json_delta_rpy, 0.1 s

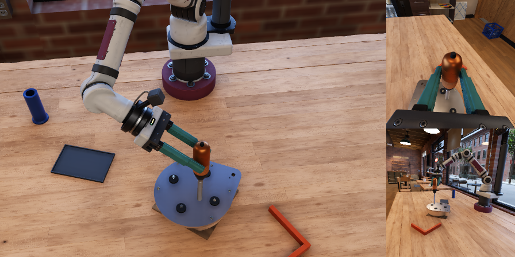R 480 -30 244, 37 79 -50, 91 -42 1, 35. Camera 985 -111 954, -64 8 -77, 12 99 0

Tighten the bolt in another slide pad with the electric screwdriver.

{"arm": {"position": {"x": 1.0, "y": -8.7, "z": -0.4}, "grip": 0.32}}
